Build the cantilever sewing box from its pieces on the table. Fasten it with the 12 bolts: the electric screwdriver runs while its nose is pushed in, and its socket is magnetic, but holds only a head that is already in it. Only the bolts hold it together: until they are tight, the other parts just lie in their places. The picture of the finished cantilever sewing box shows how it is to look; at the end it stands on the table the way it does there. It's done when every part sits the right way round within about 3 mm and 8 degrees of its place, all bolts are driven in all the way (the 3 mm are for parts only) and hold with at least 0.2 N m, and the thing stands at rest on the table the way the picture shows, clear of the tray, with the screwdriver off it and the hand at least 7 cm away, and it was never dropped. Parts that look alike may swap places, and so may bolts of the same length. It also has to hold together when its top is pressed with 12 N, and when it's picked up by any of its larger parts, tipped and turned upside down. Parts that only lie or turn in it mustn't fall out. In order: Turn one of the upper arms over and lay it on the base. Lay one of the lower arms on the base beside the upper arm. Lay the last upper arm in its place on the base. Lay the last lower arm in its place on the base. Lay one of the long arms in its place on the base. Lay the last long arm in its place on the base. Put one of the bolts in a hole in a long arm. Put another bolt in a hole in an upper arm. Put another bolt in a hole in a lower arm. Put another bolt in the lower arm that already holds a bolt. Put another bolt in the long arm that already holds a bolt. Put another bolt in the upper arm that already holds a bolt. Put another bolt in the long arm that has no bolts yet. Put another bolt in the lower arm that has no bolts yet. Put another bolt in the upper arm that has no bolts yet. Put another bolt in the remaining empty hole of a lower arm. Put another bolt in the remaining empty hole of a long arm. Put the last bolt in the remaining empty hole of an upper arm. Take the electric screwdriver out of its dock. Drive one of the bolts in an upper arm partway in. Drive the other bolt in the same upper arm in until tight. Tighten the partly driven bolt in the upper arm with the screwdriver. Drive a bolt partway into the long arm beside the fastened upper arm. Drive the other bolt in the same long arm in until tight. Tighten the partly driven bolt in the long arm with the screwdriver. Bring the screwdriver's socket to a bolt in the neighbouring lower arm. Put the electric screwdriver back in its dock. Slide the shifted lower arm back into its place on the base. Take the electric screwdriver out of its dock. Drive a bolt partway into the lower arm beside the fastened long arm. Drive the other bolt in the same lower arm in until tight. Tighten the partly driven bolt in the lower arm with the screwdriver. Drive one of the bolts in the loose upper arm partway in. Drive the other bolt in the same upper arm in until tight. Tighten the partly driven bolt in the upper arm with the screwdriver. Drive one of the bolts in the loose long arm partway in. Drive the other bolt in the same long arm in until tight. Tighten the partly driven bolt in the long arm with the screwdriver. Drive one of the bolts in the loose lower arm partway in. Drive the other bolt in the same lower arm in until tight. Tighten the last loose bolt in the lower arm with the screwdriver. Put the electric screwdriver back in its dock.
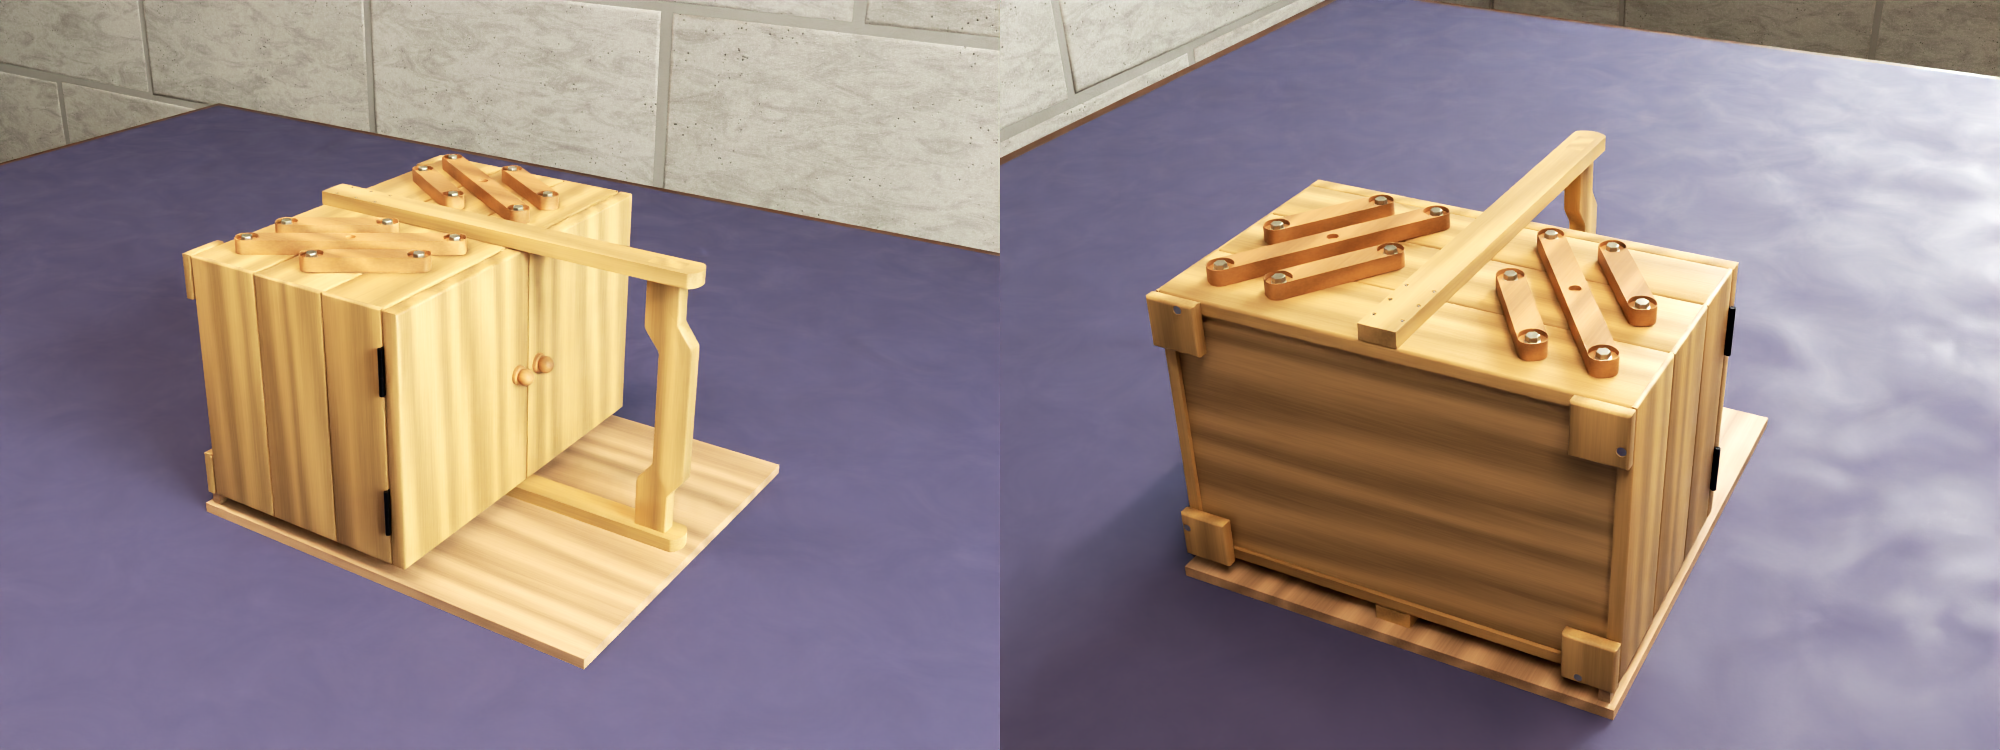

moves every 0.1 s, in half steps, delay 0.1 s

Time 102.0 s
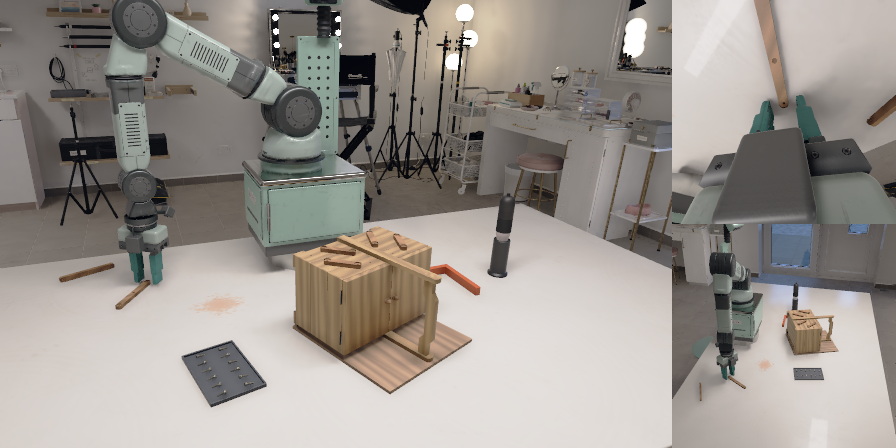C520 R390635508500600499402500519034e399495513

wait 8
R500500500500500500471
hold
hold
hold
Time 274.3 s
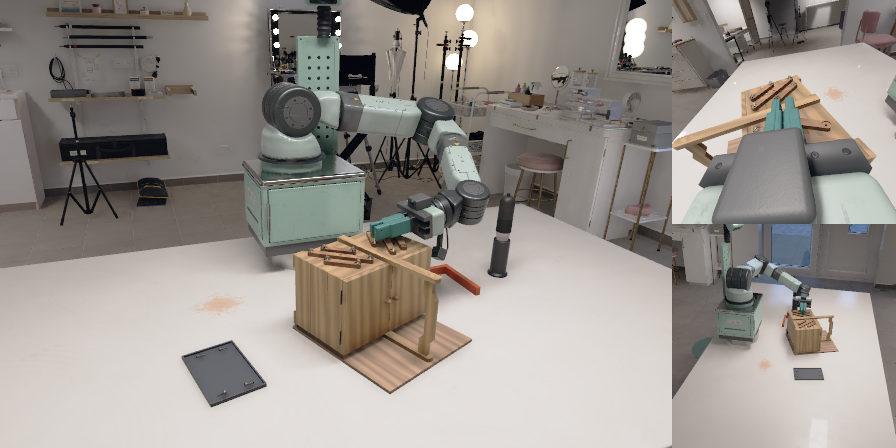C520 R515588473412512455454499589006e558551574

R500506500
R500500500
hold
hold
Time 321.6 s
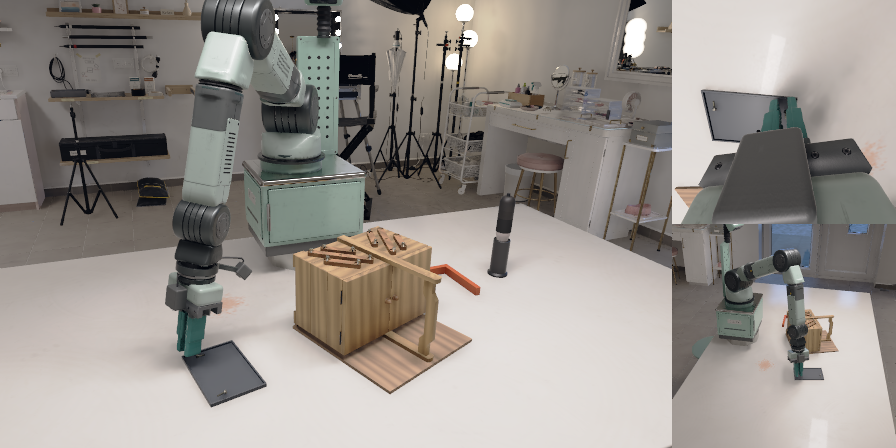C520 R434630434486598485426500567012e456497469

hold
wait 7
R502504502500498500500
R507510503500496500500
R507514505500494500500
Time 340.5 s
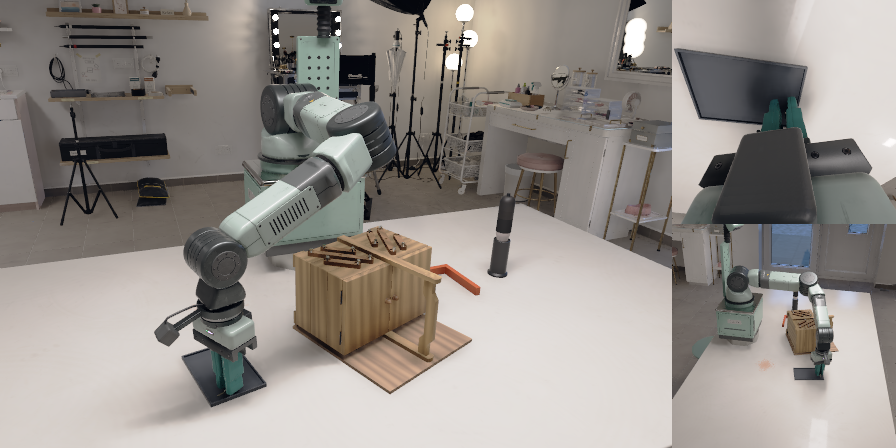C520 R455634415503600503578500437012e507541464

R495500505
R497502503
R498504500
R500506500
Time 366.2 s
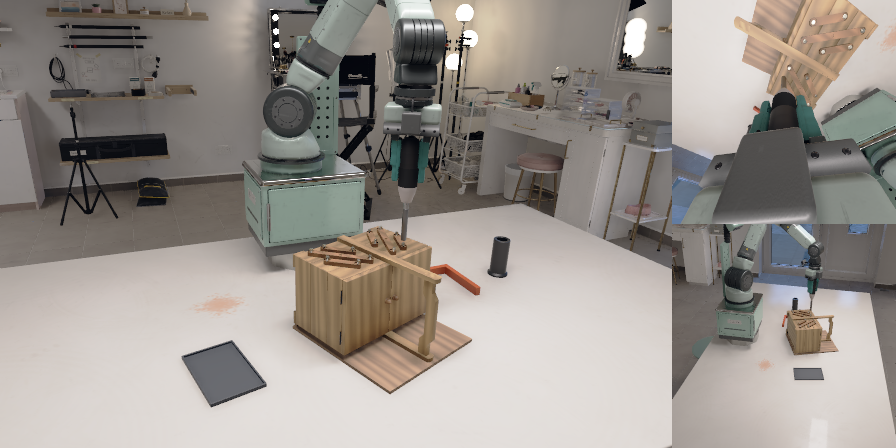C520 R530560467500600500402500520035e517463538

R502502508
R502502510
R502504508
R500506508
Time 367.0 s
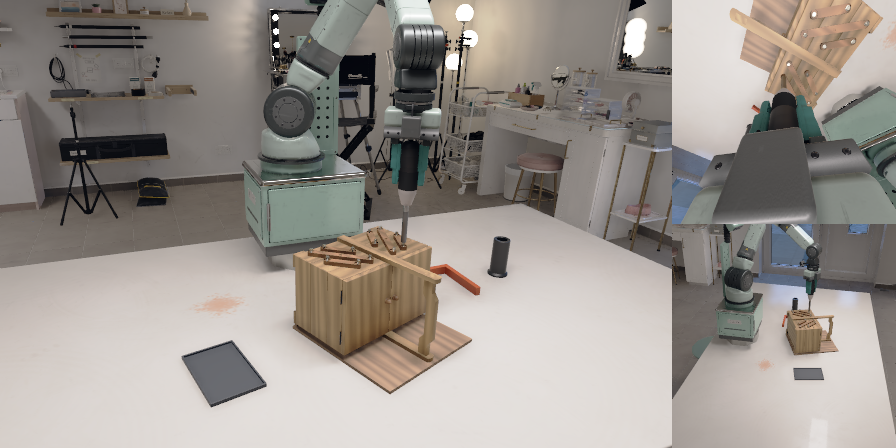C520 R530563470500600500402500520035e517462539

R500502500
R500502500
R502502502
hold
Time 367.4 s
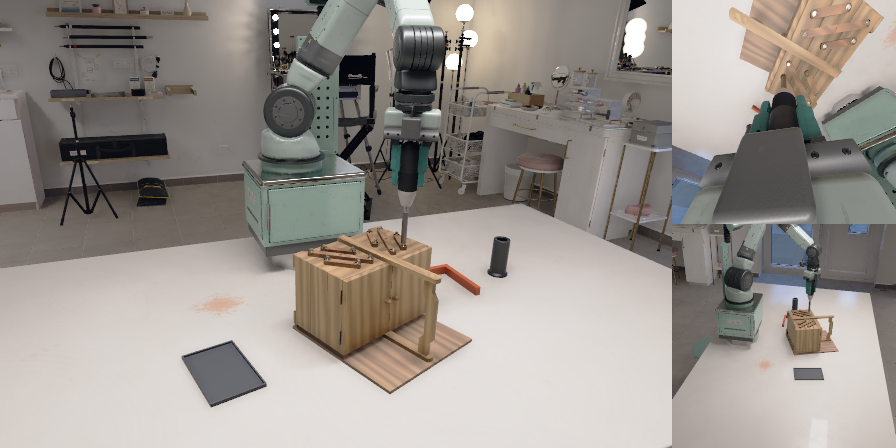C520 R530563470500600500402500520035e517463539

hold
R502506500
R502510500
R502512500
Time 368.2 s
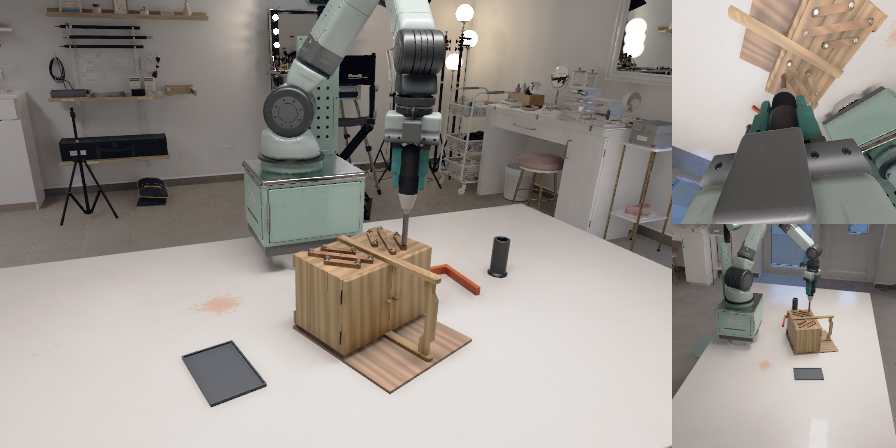C520 R531564470499600500402499520035e518463538

hold
R500506500
hold
R500506500
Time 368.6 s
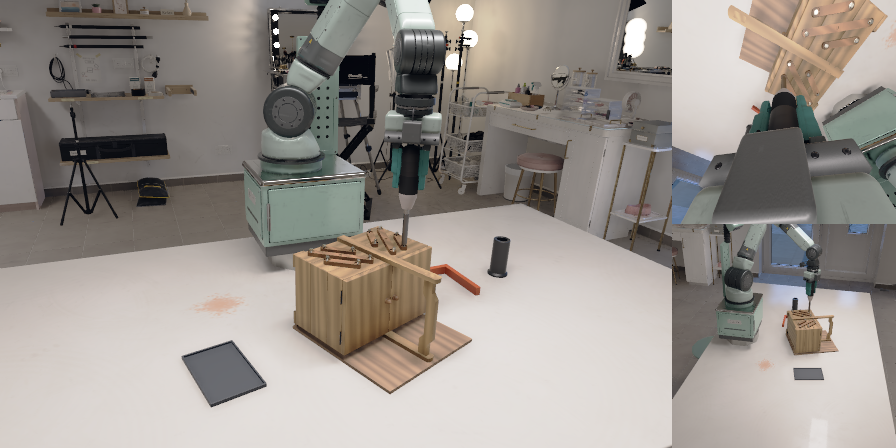C520 R530565470499600500402499520035e518463538

hold
hold
R500506500
hold
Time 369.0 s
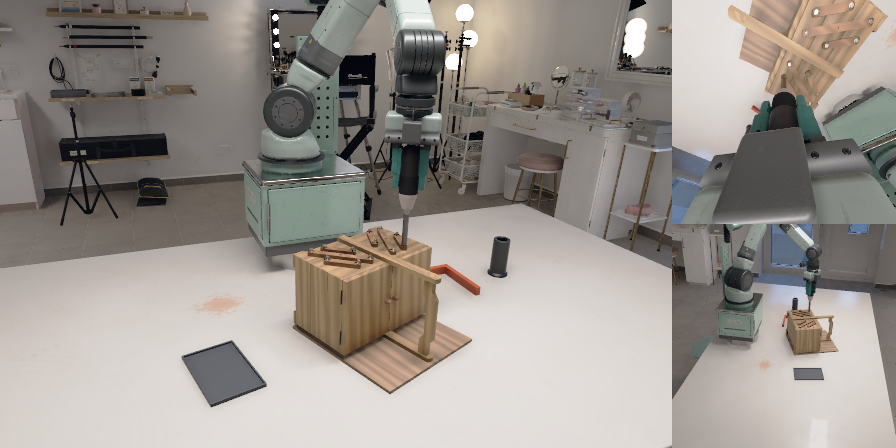C520 R530565470500600500402499520035e518463538

hold
hold
hold
hold
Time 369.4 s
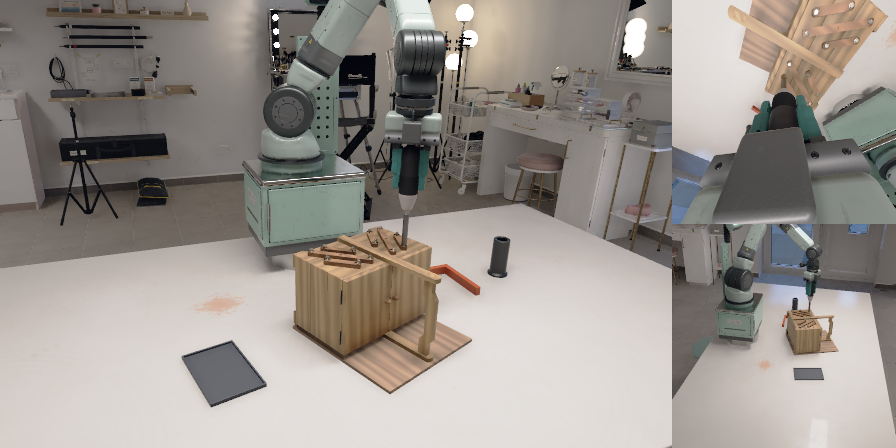C520 R530565470500600500402499520035e518463538

hold
hold
Re488494490
Re478490484
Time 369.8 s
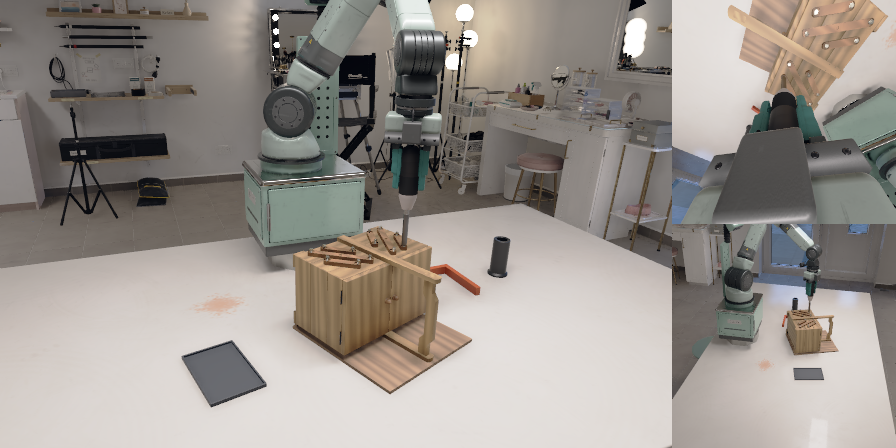C520 R531565470499600500402499520035e518463538

Re476488485
R500496498
R500486500
R499478506
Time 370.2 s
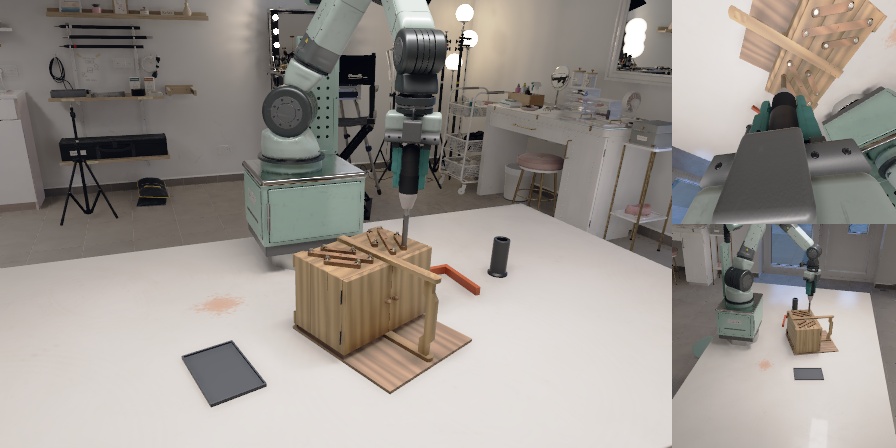C520 R531564470499600500402499520035e514461536

R495472515
R490480537500498498500
R487492552
R490498545500500500500
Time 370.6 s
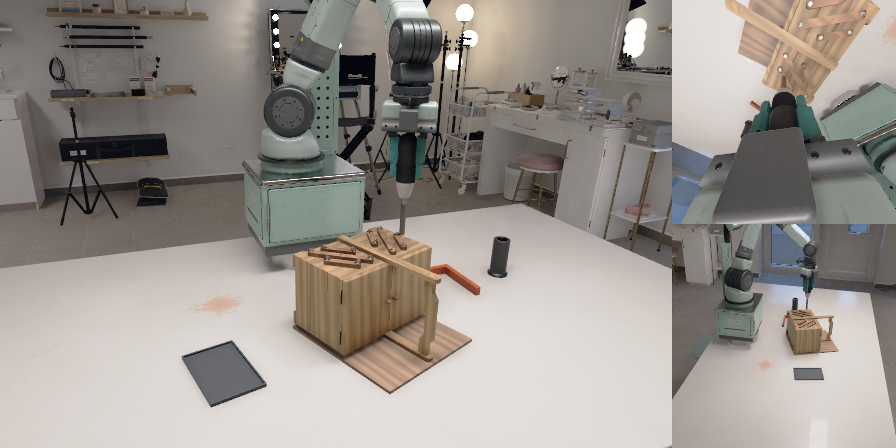C520 R529560476500600499402500519035e508458540

R494498526
R497498513
hold
hold
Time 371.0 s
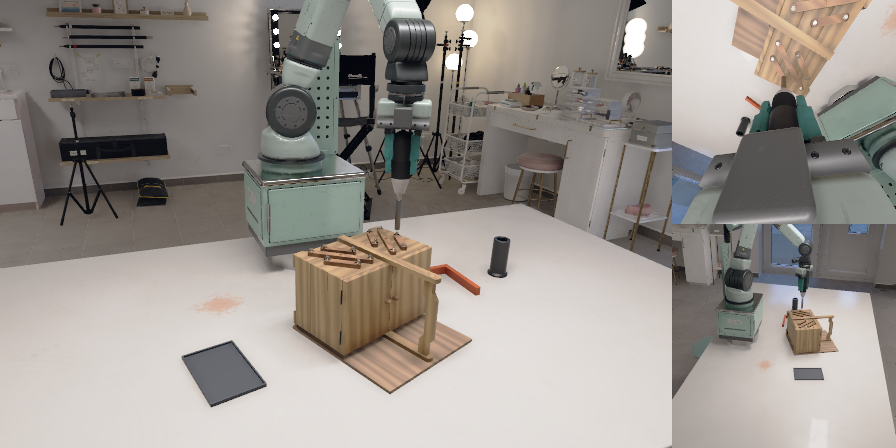C520 R528560481500600500402500519035e502455543

hold
hold
hold
hold
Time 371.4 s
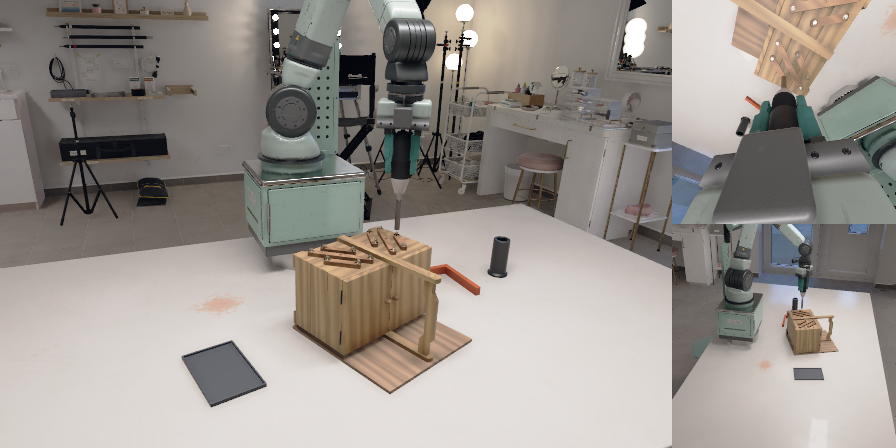C520 R528560481500600500402500519035e502455543

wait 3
R500500500
R501502504
R500502508
R500502510e489496498
R500504510
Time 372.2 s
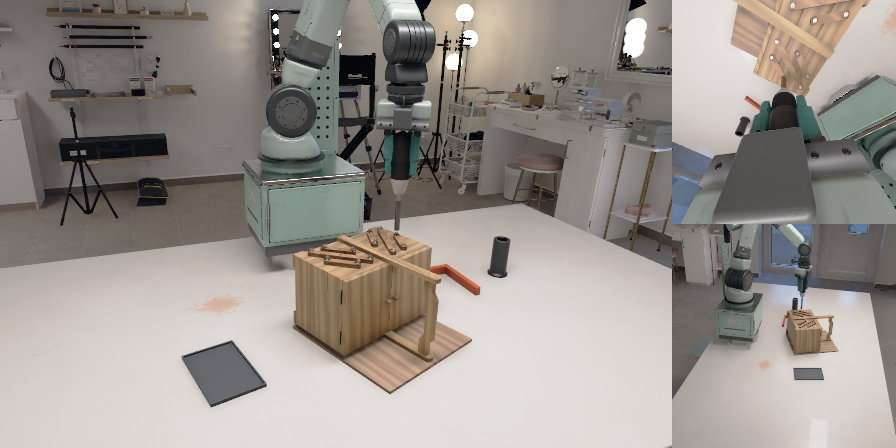C520 R528561482500600500402500519035e502455543

R502506510
R502506508
R501504504
R500502502
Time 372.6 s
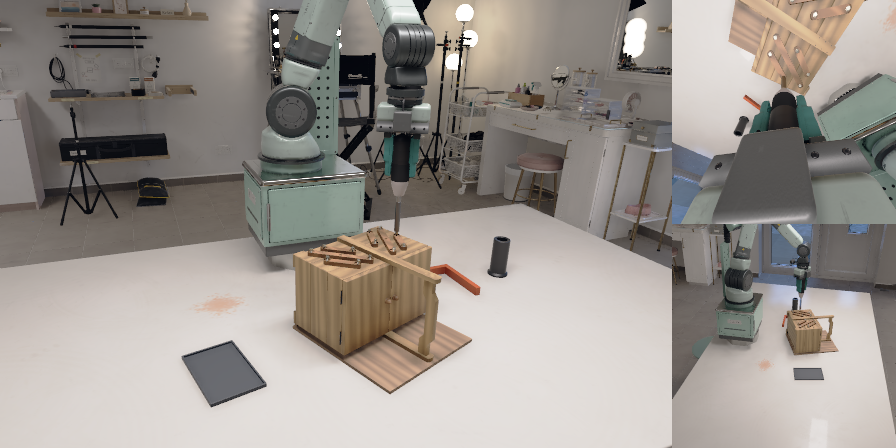C520 R528563484500600500402500519035e501455543

R500502500
R500504500
hold
hold
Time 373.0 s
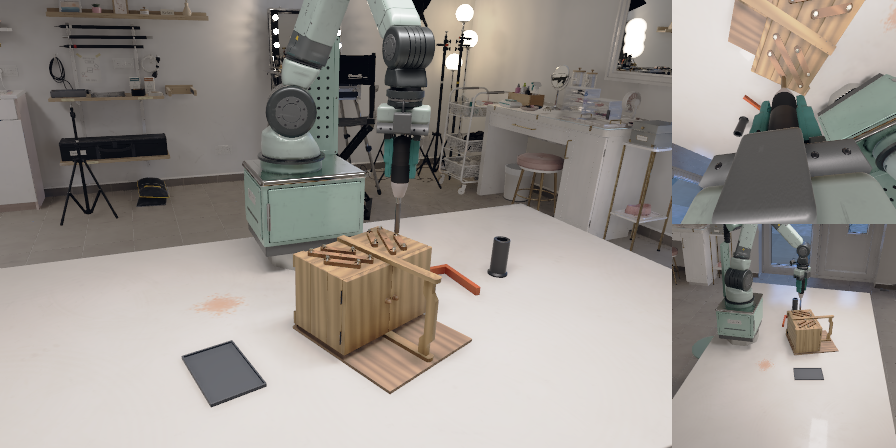C520 R528563484500600499402500519035e502455543

R500502502
hold
R500506502
R500510502
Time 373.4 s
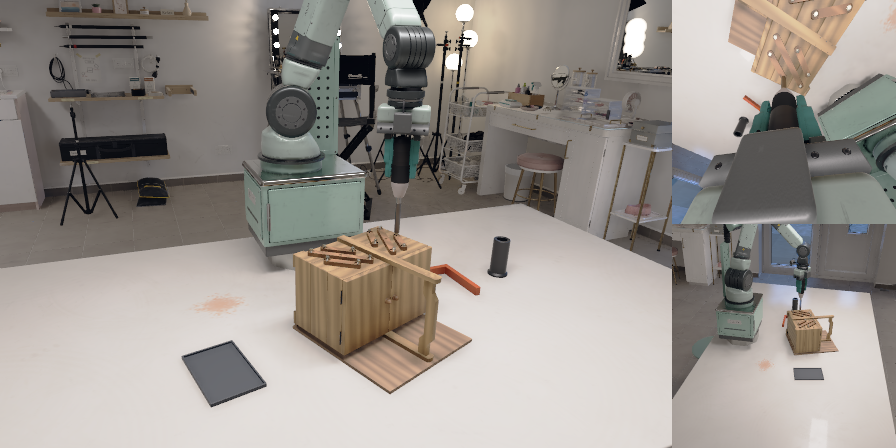C520 R528563484500600499402500519035e502455543

R500510502
R500508502
R500508500
hold
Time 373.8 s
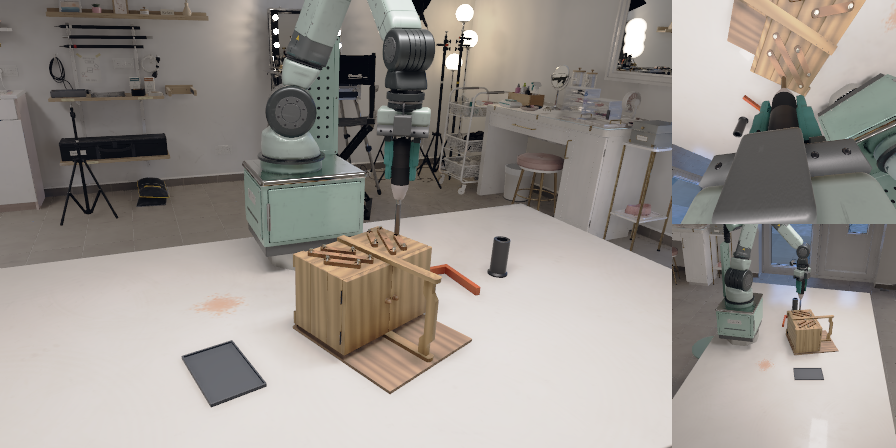C520 R528564484500600500402500519035e502455543

hold
hold
R500506502
hold
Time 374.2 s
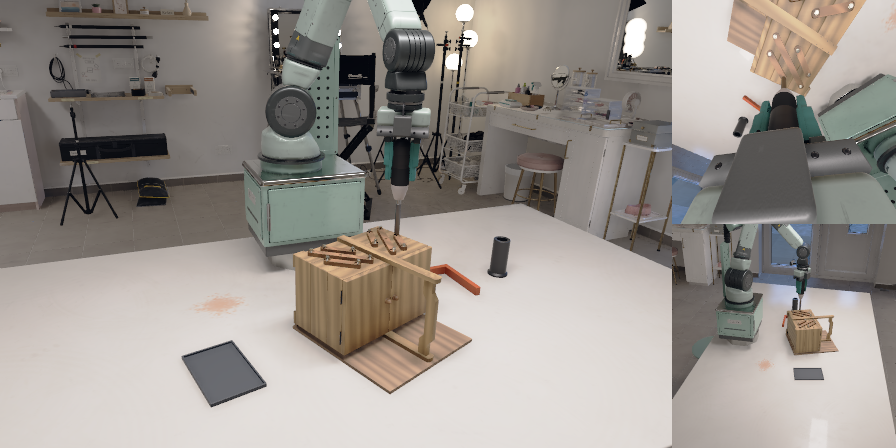C520 R528565484500600500402500519035e503455543

hold
R500506500
hold
hold
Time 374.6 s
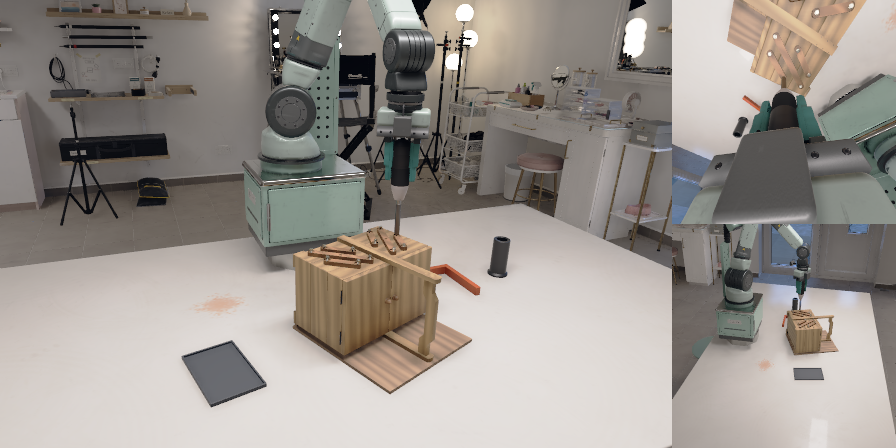C520 R528565484500600500402500519035e503455543

hold
hold
hold
hold
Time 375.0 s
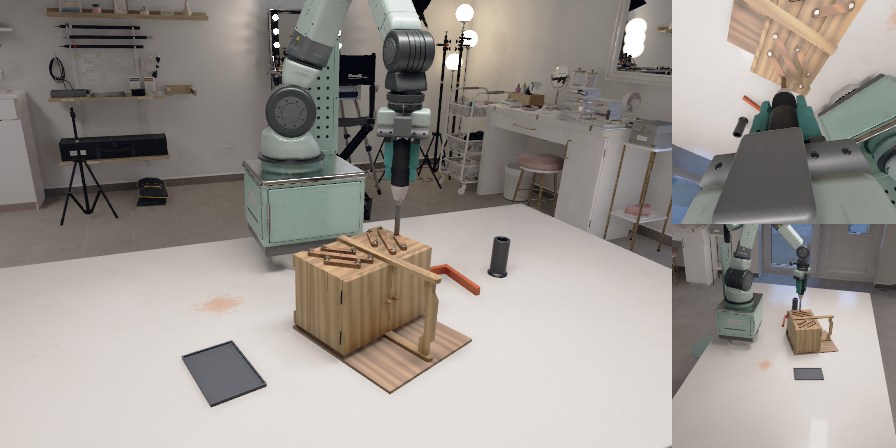C520 R528565484500600500402500519035e503455543

hold
hold
hold
hold
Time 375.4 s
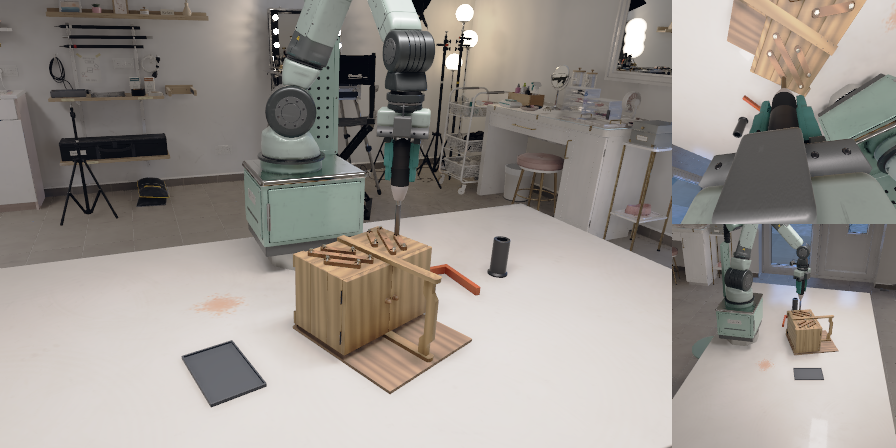C520 R528565484500600500402500519035e503455543

hold
hold
hold
hold
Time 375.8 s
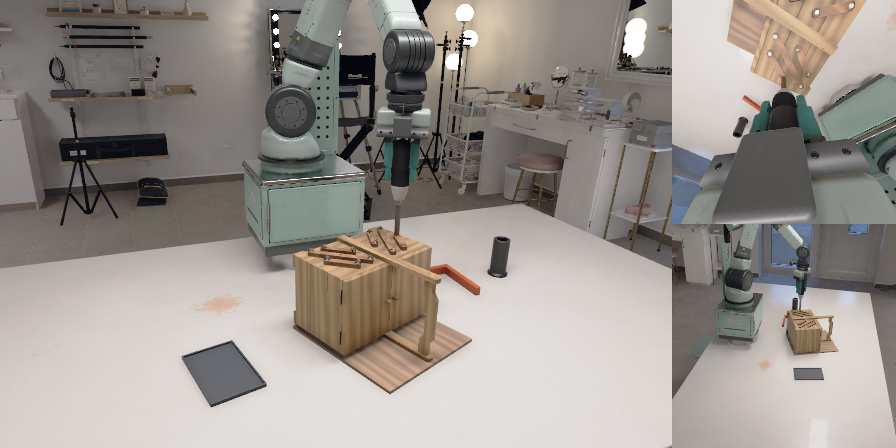C520 R528565484500600500402500519035e503455543

hold
hold
hold
hold
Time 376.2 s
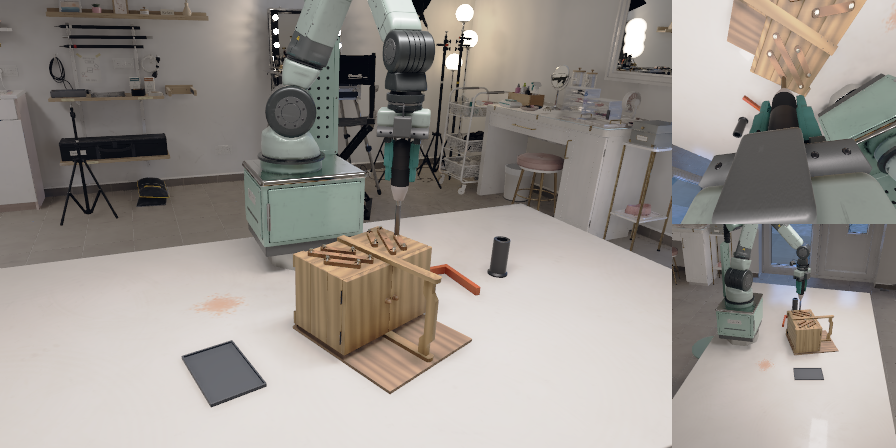C520 R528565484500600500402500519035e503455543

R500506500
R500508500
hold
R500506500
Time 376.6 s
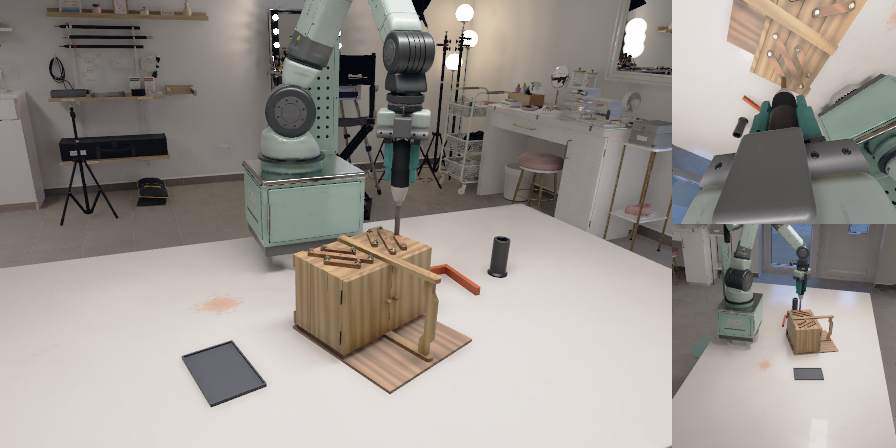C520 R528565484500600500402500519035e503455543

hold
R500506500
hold
hold
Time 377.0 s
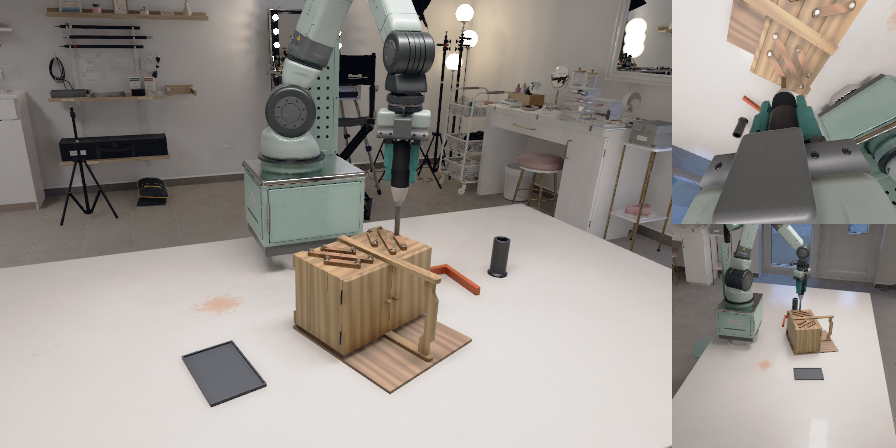C520 R528565484500600500402500519035e503455543

hold
hold
hold
R500506500
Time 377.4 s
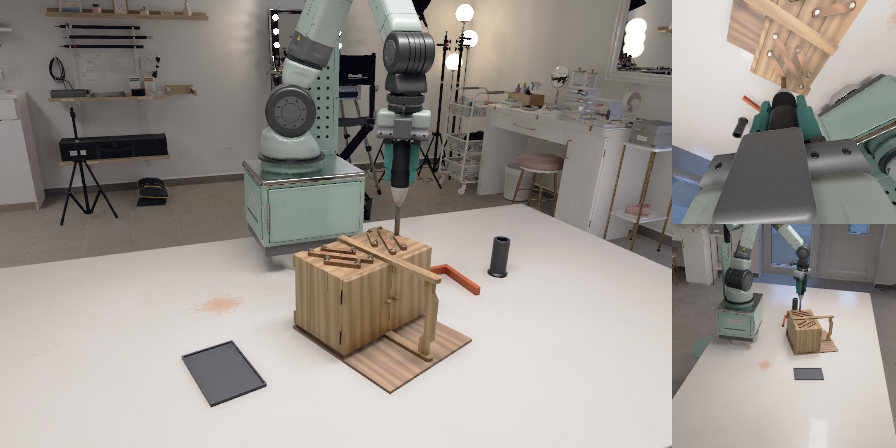C520 R528565484500600500402500519035e504455543

hold
hold
hold
R500506500
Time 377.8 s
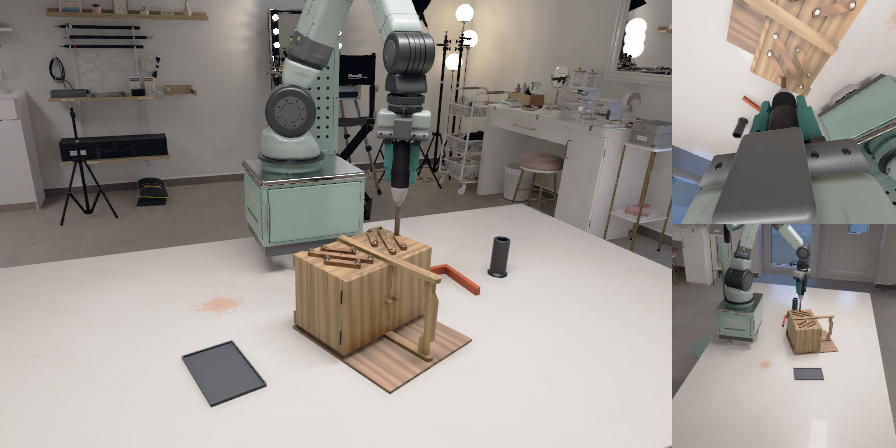C520 R528566484500600500402500519035e504456543

hold
hold
hold
R500506500
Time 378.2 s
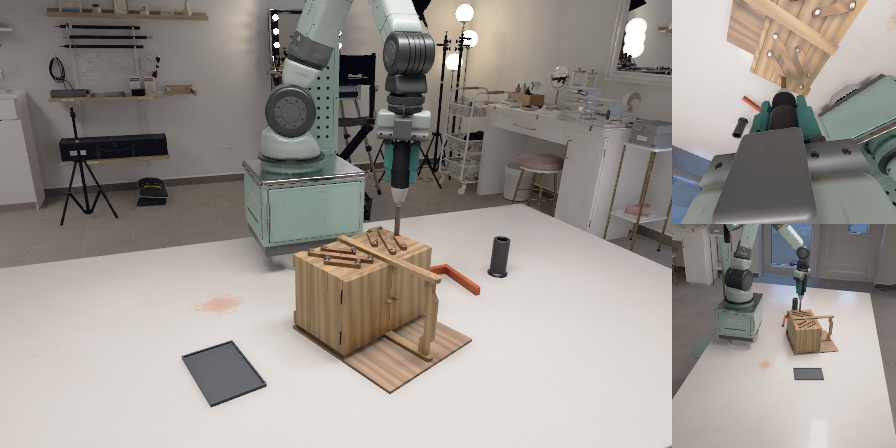C520 R528566484500600500402500519035e504456543

hold
hold
hold
hold
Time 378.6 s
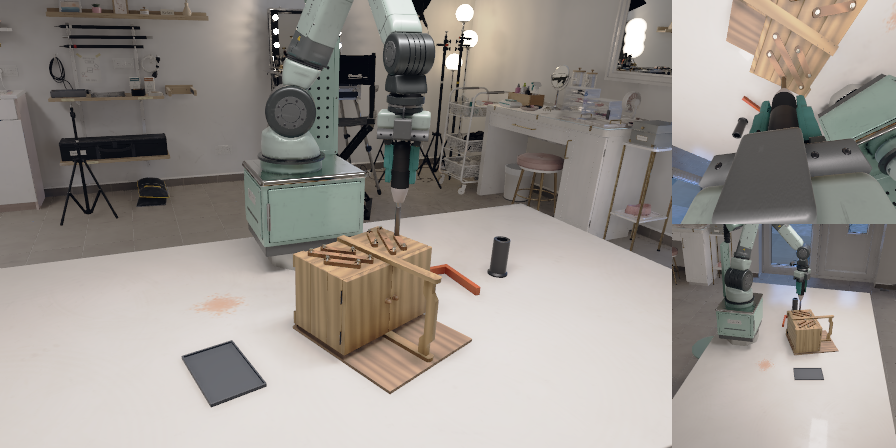C520 R528566484500600500402500519035e504456543

hold
R500506502
hold
hold
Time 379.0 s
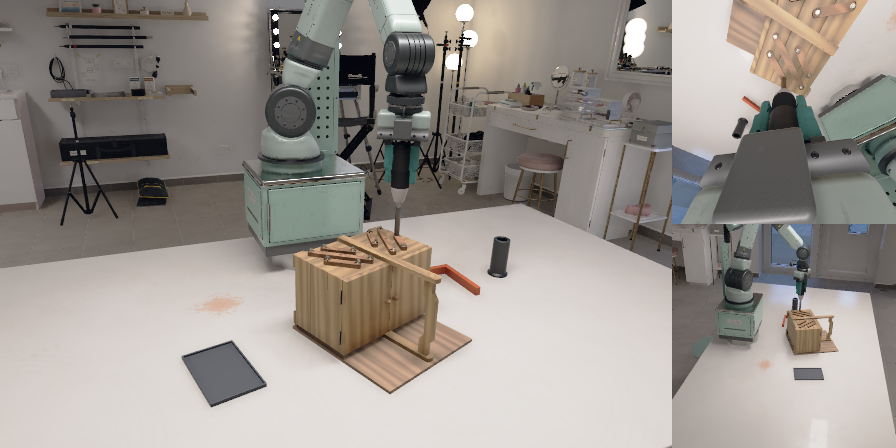C520 R528566484500600499402500519035e504456543

R500506500
hold
hold
hold
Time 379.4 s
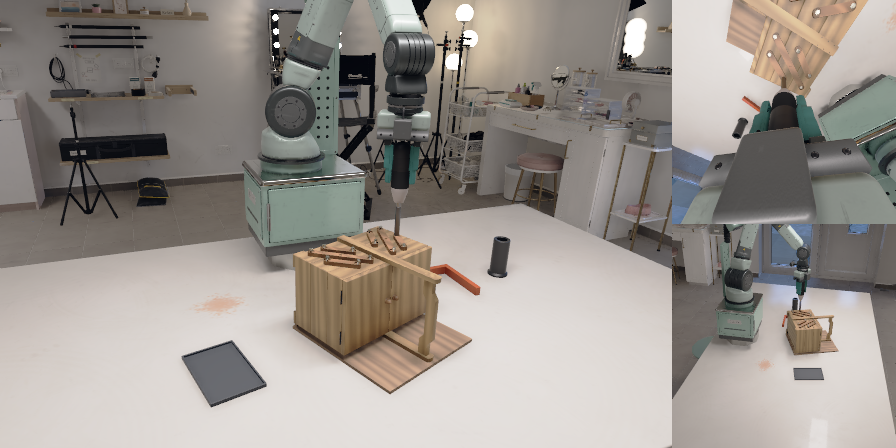C520 R528566484500600500402500519035e504456543

hold
hold
hold
hold
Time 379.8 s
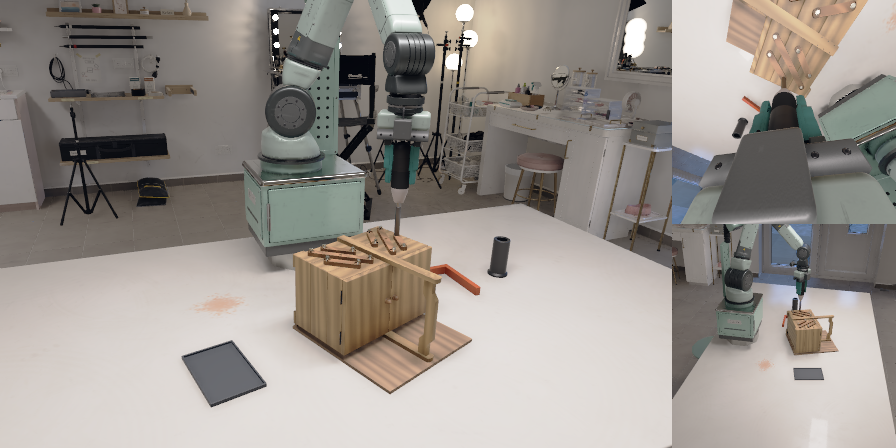C520 R528566484500600500402500519035e504456543

hold
hold
R500500500
R500494500
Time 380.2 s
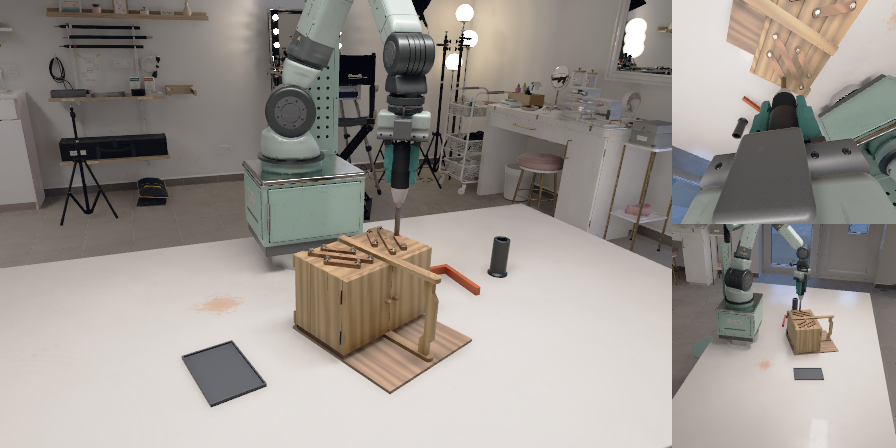C520 R528566484500600500402500519035e504456543

R500482500
R502470498
R504470481
R507482459
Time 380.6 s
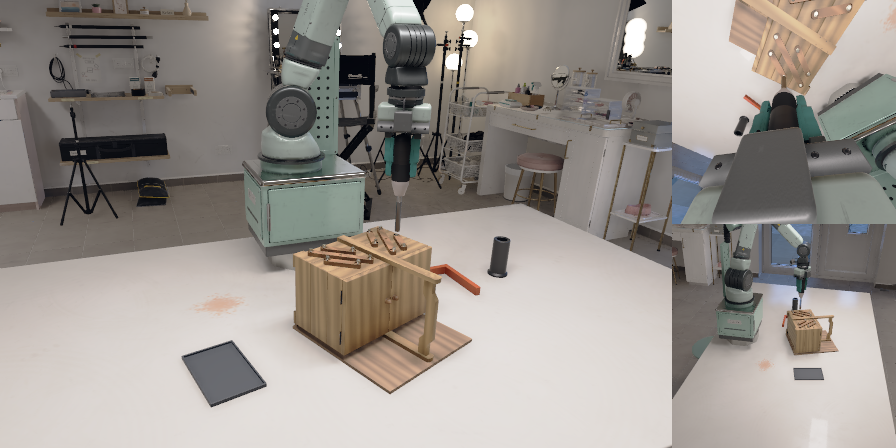C520 R529561483500600500402500519035e501454543

R507494441
R505498429
R503500440
R501500461
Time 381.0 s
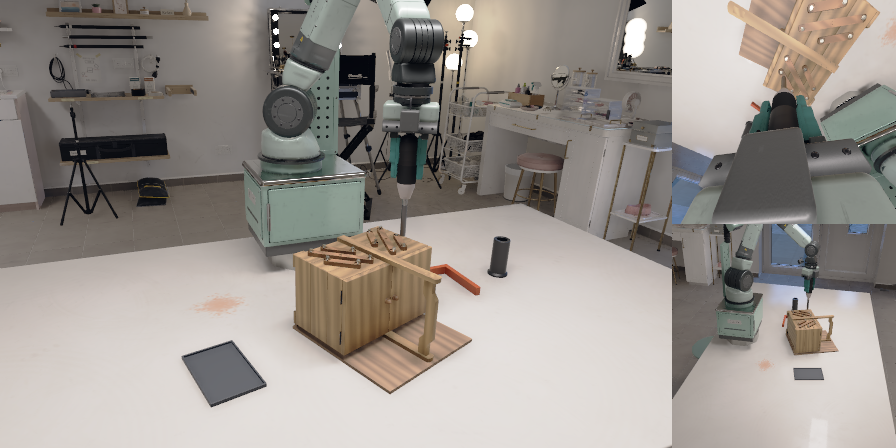C520 R530560471500600500402500519035e508458538

R500498484
hold
hold
hold
hold
